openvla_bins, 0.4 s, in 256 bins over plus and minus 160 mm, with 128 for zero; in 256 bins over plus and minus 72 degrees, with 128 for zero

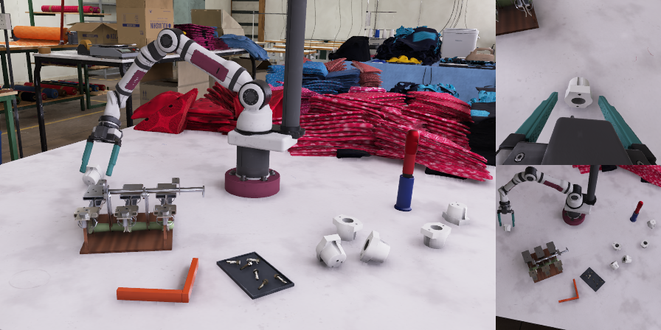R -470 17 1417, -18 94 -28, -96 -11 25, 80. Camera 495, 3 -95 -30

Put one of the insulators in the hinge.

127 131 127 129 128 128 255
